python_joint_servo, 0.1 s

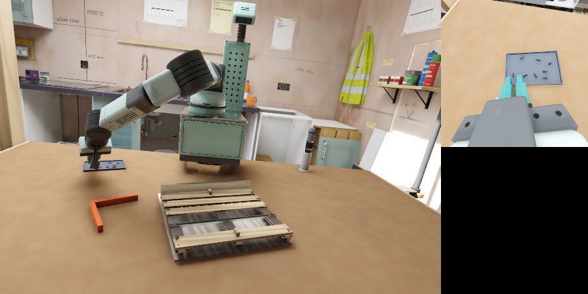R joints 4 85 -57 109 43 30 77, 156 -429 814, -60 -36 -71, -52 86 1, 11. Camera 1062 -43 1160, -96 8 -27, 5 99 11
arm.servo_j([0.066, 1.488, -1.001, 1.902, 0.745, 0.531, 1.338])
arm.gripper.move(0.011)

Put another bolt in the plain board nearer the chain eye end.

arm.servo_j([0.093, 1.593, -1.051, 1.820, 0.722, 0.625, 1.432])
